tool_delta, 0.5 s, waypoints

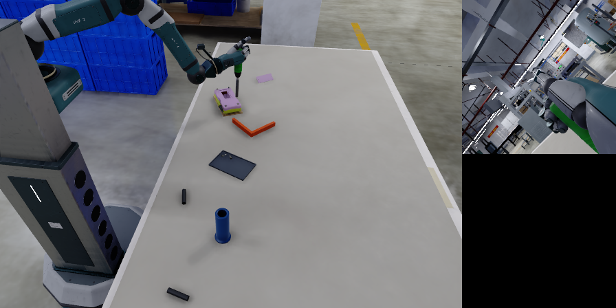R 56 507 1244, 46 -16 87, 86 -15 -49, 0, tips 68 94 80, 22 40 74, 5 38 72. Base. Camera 1551, 0 66 75, 100 0 0

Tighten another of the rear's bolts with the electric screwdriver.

R498446534510511506500t496502500i500501494m501504494 B500500500
